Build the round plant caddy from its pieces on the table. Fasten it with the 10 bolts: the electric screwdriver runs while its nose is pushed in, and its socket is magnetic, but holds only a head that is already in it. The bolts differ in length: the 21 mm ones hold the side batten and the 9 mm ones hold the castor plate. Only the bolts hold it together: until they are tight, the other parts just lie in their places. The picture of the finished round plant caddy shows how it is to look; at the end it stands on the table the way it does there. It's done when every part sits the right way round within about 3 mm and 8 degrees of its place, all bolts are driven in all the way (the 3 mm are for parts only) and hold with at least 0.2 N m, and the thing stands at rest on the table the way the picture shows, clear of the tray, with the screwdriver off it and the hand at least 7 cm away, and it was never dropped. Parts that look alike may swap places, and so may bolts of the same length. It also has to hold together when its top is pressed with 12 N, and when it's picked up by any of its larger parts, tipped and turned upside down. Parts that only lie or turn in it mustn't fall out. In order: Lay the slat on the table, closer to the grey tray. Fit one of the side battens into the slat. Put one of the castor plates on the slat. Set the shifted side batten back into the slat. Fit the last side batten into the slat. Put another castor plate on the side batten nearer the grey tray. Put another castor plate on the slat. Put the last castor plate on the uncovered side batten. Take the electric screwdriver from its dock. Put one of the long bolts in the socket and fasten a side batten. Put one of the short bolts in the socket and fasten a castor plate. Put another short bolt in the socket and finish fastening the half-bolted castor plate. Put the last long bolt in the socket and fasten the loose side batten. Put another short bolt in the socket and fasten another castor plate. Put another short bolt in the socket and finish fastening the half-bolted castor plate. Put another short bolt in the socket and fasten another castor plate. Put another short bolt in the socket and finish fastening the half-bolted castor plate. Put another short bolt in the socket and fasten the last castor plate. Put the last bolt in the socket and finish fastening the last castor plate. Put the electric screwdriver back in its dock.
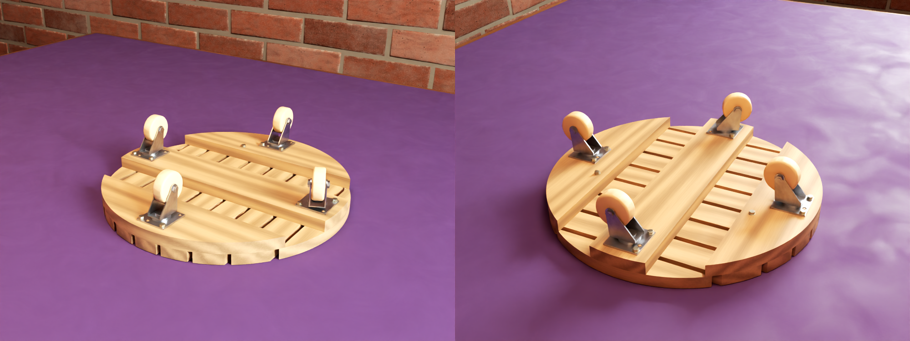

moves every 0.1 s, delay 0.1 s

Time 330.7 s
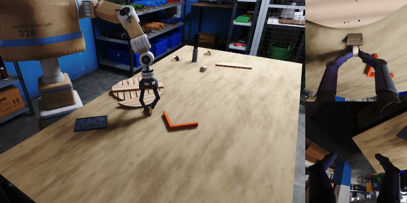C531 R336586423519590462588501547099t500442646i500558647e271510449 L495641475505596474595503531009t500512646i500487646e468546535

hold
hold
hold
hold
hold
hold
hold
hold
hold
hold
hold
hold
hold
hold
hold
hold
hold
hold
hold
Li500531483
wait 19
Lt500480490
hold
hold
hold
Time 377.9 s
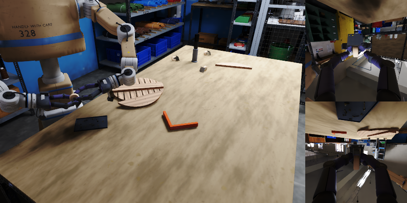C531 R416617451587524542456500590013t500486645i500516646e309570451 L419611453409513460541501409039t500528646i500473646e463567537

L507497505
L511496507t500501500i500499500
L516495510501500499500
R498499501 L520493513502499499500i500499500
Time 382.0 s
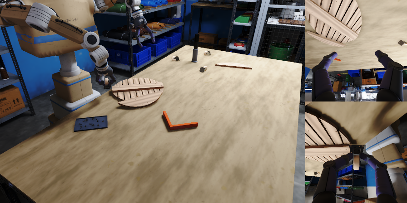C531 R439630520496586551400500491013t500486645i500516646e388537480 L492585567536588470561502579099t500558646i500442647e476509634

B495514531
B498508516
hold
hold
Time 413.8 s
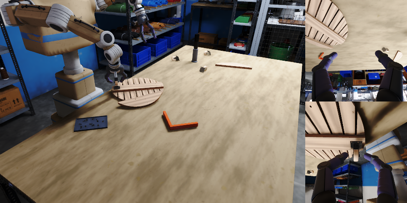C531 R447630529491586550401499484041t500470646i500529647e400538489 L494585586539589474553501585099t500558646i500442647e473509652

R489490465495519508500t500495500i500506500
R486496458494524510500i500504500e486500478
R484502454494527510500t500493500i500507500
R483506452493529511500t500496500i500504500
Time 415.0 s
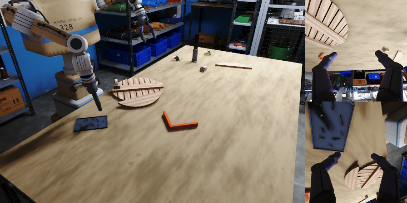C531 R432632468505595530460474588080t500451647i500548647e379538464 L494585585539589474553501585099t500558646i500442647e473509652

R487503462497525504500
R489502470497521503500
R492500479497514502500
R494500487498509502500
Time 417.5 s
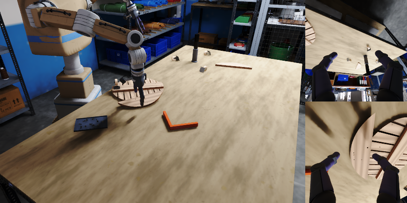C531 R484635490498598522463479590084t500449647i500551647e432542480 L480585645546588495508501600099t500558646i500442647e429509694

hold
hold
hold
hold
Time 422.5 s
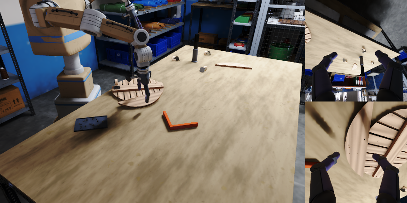C531 R488635495497597522459479589084t500449647i500551647e436542483 L477585650546589497504501600099t500558646i500442647e425509697

R498505503
R497510504
R497513504
R498514504
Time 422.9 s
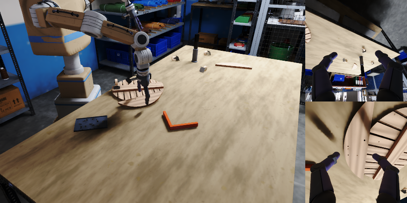C531 R487639496497597522459479589084t500449647i500551647e436544484 L477585650546589497504501600099t500558646i500442647e425509697

R498512504
R497510504
R498507503499500500500
R498504501
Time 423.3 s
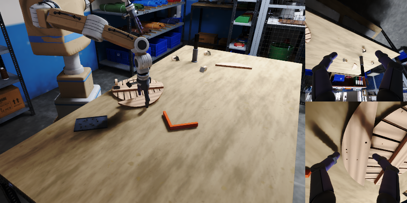C531 R487645497497598522459479589084t500449647i500551647e437548486 L477585650546589497504501600099t500558646i500442647e425509697

hold
hold
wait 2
R497499501
hold
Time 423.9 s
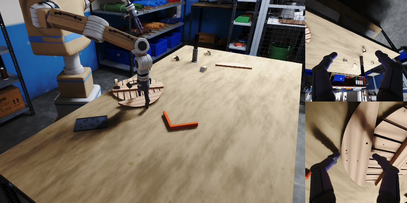C531 R487646497497598521459479589084t500449647i500551647e437549487 L477585650546589497504501600099t500558646i500442647e425509697

hold
hold
R498498500
Rt500499499
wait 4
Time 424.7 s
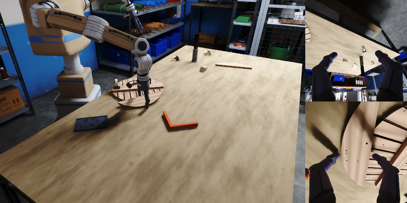C531 R487646497497598521459479589086t500448646i500551647e437549487 L477585650546589497504501600099t500558646i500442647e425509697

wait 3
Rt500507501i500495500
Rt500513501i500489500
Ri500489499
Rt500502500i500490500
Ri500493499
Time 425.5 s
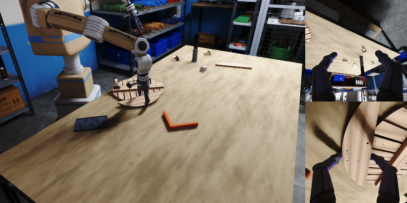C531 R487646497497598521459479589069t500458647i500543647e437549487 L477585650546589497504501600099t500558646i500442647e425509697

Rt500511498i500479497
Rt500523496i500468492
Rt500524496
Rt500529494i500463490
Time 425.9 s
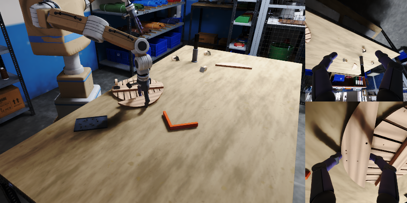C531 R487646497497598521459479589066t500457646i500539646e437549487 L477585650546589497504501600099t500558646i500442647e425509697

hold
hold
Ri500462489
Rt500527494
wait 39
Rt500515498i500478496
Rt500501500i500498500
Rt500498500i500502500
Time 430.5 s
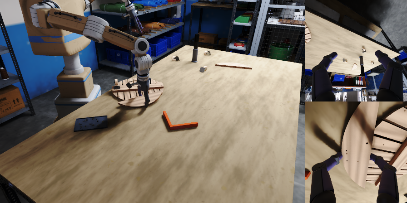C531 R487646497497598521459479589065t500458646i500540646e437549486 L477585650546589497504501600099t500558646i500442647e425509697

Rt500496500i500504500
Rt500495500i500505500
Ri500505500
Rt500499500i500503500
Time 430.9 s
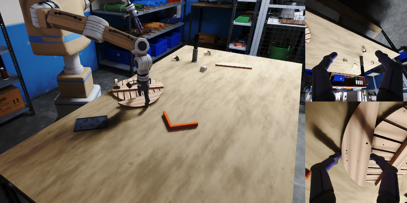C531 R487646497497598521459479589076t500453646i500545647e437549486 L477585650546589497504501600099t500558646i500442647e425509697

Rt500501500i500501500
R498498500501500500500
R498498500503500501500
R498498500504500501500
hold
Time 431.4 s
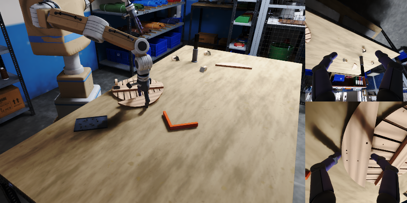C531 R487645497496597523459477588077t500453646i500546647e437550487 L477585650546589497504501600099t500558646i500442647e425509697

hold
hold
Rt500510500i500489500
Rt500505500i500492500
Rt500513499i500480498
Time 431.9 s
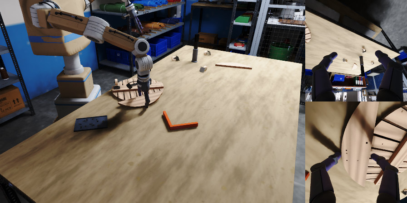C531 R487645497496597525459475588073t500455646i500545647e438550488 L477585650546589497504501600099t500558646i500442647e425509697

Rt500521496i500469493
Rt500525495i500465491
Rt500528494i500462489
hold
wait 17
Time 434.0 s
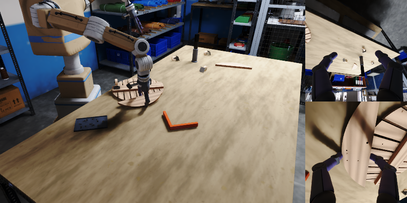C531 R487646497496597525459475588065t500459646i500540646e438551488 L477585650546589497504501600099t500558646i500442647e425509697

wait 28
R497497501
R497495501
R497492501
R497489501499500500500
R496487504497502500500
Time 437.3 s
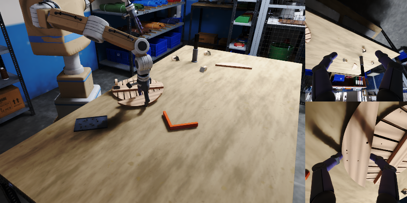C531 R487644497496597525459475588065t500459646i500540646e437549487 L477585650546589497504501600099t500558646i500442647e425509697

R495488508495505500500
R494490513493507500500
R492494517490509500500
R492498518488510499500
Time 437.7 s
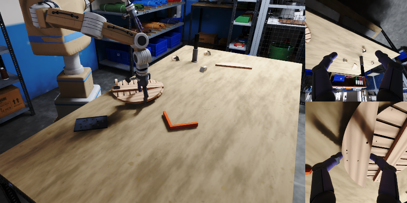C531 R486640500498598518465482592065t500459646i500540646e436545483 L477585650546589497504501600099t500558646i500442647e425509697

R493499518488510499500
R494501515491508499500
R496503511494506499500
R497504507497503500500
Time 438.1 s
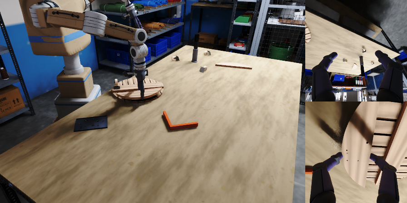C531 R483640507501600502479498598065t500459646i500540646e437544486 L477585650546589497504501600099t500558646i500442647e425509696

R498503503499501500500
hold
R498500500
R498499500
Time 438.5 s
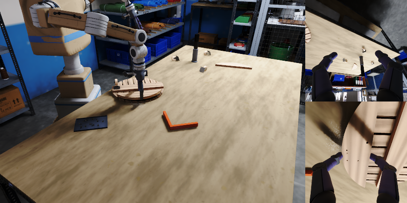C531 R483642508501600499482502598065t500459646i500540646e438545488 L477585650546589497504501600099t500558646i500442647e425509697

hold
hold
hold
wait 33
R499500500499500501500
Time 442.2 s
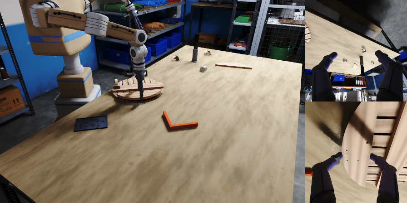C531 R483642508501600499482501598065t500459646i500540646e438545488 L477585650546589497504501600099t500558646i500442647e425509697

R499501500
R499502500499500501500
R499502500500500501500
R499502499500500501500
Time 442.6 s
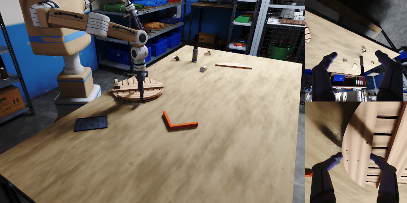C531 R483644508499600498482502598065t500459646i500540646e439546490 L477585650546589497504501600099t500558646i500442647e425509697

R498501499
R498500500
hold
hold
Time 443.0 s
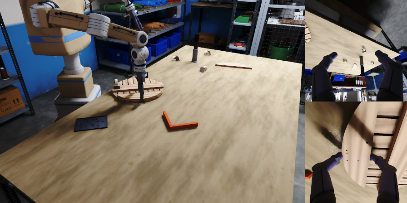C531 R483645508499600498482502598059t500461646i500537646e439547491 L477585650546589497504501600099t500558646i500442647e425509697

R499499500t500524495i500467491
Rt500522496i500469492
Rt500519496i500472493
Rt500517497i500475494
Ri500476495
Rt500516497i500477495
hold
hold
Rt500515498i500478496
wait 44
Rt500508499i500489499
Rt500499500i500499500
Rt500498500i500502500
Rt500496500i500504500
Rt500490500i500510500
R498499500t500488500i500513500
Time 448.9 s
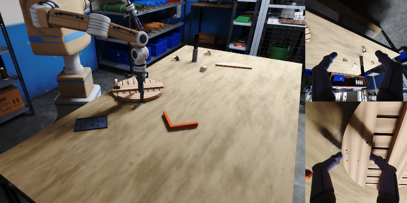C531 R483645508499600498482502598066t500458646i500540646e439547491 L477585650546589497504501600099t500558646i500442647e425509697

Rt500493500i500513500
Ri500510500
hold
hold
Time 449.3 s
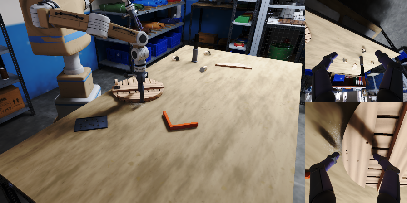C531 R483645508499600498482502598089t500449646i500554647e439547491 L477585650546589497504501600099t500558646i500442647e425509697

hold
Ri500500499
Ri500499499
Ri500498500
Ri500497501
hold
Ri500497500
Ri500497500
hold
Ri500499500
hold
hold
hold
hold
hold
hold
hold
Ri500499501
hold
hold
Ri500499500
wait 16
Ri500500499
hold
hold
hold
Ri500500501
hold
hold
hold
hold
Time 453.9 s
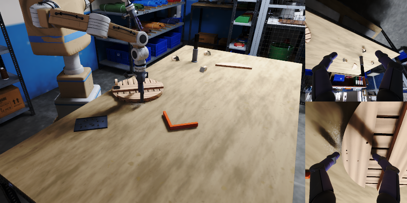C531 R483645508499600498482502598085t500449646i500551647e439547491 L477585650546589497504501600099t500558646i500442647e425509697

Ri500501500
hold
hold
hold
hold
hold
hold
hold
hold
hold
hold
hold
hold
Ri500502500
hold
hold
Ri500501499
hold
hold
Ri500499500
hold
Ri500499501
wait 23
Ri500500499
hold
hold
Ri500500501
Ri500500501
hold
hold
hold
hold
Ri500501500
hold
hold
hold
hold
hold
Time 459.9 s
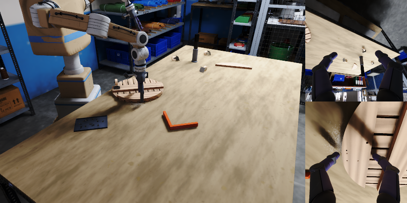C531 R483645508499600498482502598086t500449646i500552647e439547491 L477585650546589497504501600099t500558646i500442647e425509697

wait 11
Ri500502500
hold
hold
hold
hold
hold
Ri500501499
hold
L499499500
R499497500i500500501 L500501504500499500500
R499494500t500498500i500500501 L501503509500497500500e499501502
R499489500 L503506517500495501500
R498484500t500497500i500502500 L506508524500493501500
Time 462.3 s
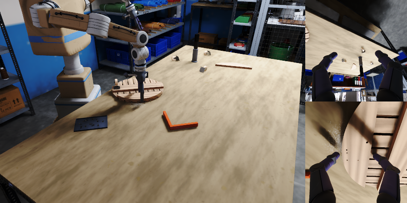C531 R483644508499600498482502598087t500448646i500552647e439547491 L477586652546589498502501600099t500558646i500442647e424509697

R498477500 L507513532500491501500
R498471501500501499500t500496500i500504500 L507517539500489501500
R497465502500502497500t500497500 L506519544500488501500e493515515
R495460503500502495500t500497500i500503500e493471486 L504519548500488501500
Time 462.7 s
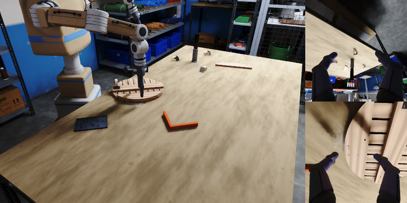C531 R483635509500600498482502598093t500445646i500554647e439541488 L481592665544590504489502599099t500558646i500442647e422515703

R493457503500503492500e489465484 L502518547501488501500
R491454503501505489500e485465481 L500519548501487501500i500501500
R491454504502506488500i500501500 L498518546501487500500
R490454505502506486500e481470484 L496519546501487500500
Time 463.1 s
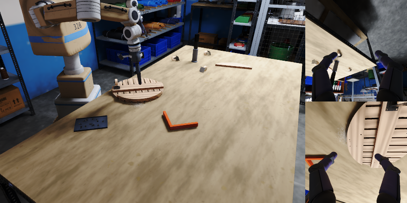C531 R481616510513599498488504599098t500442646i500557647e433527480 L482602687540591512470501595099t500558646i500443647e417521710

R489455505501506486500 L493518546501488500500
R488457505501505488500 L491518546501488500500t500499500
R489463505502504490500e484477494 L487518544501487500500
R490470504502504492500t500499500e485476498 L482517543502486499500
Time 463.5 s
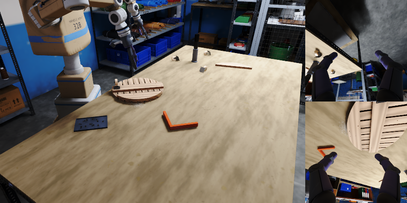C531 R478596513533594498497503600099t500442646i500557647e424515472 L479611708537591519453500588098t500558646i500443647e411528716

R491478502501503494500 L478515542502486499500
R493486500 L475514541502485499500e481518511
R496493499500500499500e498496500 L475514540502485499500t500496500i500506500
L476515542503485498500t500492501i500512501e483513508
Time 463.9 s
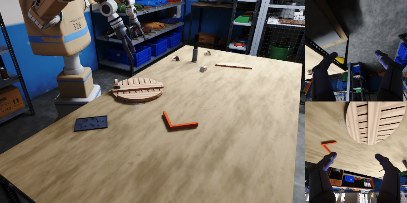C531 R475586514542591498502501600099t500441646i500557647e419508471 L470619728532590529435499576098t500557646i500443647e402535722

L478514543503485498500t500501500i500499500
L480515543503485498500
L483515544503485497500i500494499
L485517545503485497500
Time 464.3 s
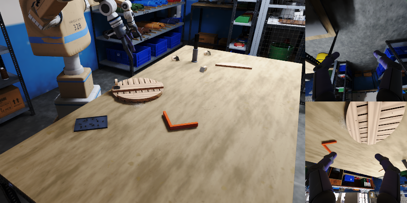C531 R474586514542591498502502600099t500441646i500557647e418508471 L460626747526589538419498559093t500555647i500446647e396540725

L488515545503486497500
L491513543503487497500
L492511537503489497500
L494508528503492498500
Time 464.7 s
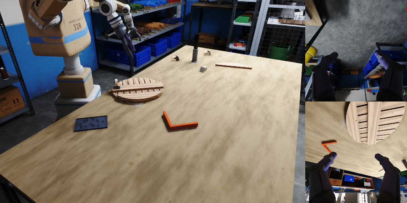C531 R474586514542591498502502600099t500441646i500557647e418508471 L455634768520586547408500539096t500557646i500444647e397543724

L496504520502494498500
L497501512501496499500
L498500505501498499500
L499499500
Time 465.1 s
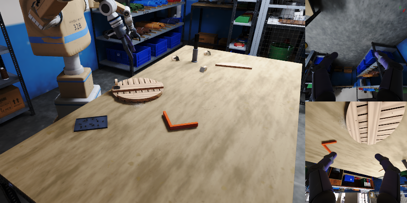C531 R474586514542591498502502600099t500441646i500557647e418508471 L453637778517585551405501530096t500557646i500444646e401546722

hold
hold
hold
hold
B500502498
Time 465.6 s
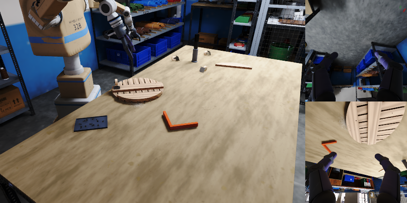C531 R474586514542591498502502600099t500441646i500557647e418508471 L453637778517584551405502530096t500557646i500444646e401546723

B499505493
B497510487
B496514481
B495519474
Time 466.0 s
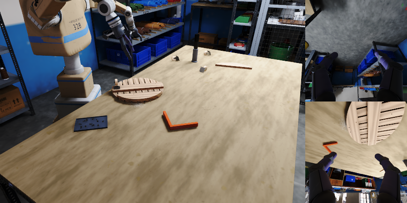C531 R472586514542591497504501600099t500441646i500557647e415508472 L457637779519584551405501532096t500557646i500444646e403546724

R499499500 B494524468
B493529462
B493533457
B492536453
